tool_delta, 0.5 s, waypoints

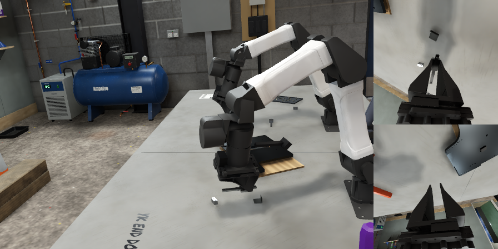R 133 454 1376, -36 93 -1, -16 -7 -98, 20. L 117 468 841, -13 96 25, 16 27 -95, 16. Camera 540, -3 32 95, 100 10 0

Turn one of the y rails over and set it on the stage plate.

R486609514481477506501 L519415495529499552497
